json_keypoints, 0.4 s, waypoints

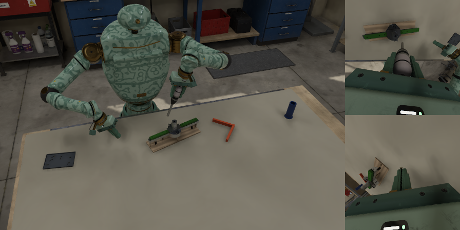R 459 -186 74, 16 50 -85, -40 -75 -52, 2. L 473 126 288, -7 -29 -96, -4 -96 29, 36. Base. Camera 1556 -194 1159, -72 20 -66, 27 96 0
{"right": {"points": [440.3, -246.5, 176.0, 463.5, -178.1, 79.5, 454.8, -194.3, 68.4]}, "left": {"points": [481.6, 160.7, 402.6, 471.6, 99.6, 296.1, 473.7, 153.2, 279.9]}, "base": [0.0, 0.0, 0.000]}

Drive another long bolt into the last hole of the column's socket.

{"right": {"points": [427.9, -172.1, 171.9, 447.8, -86.2, 89.9, 455.3, -101.0, 78.7]}, "left": {"points": [478.0, 168.4, 368.8, 457.5, 95.5, 272.8, 468.6, 135.2, 251.5]}}
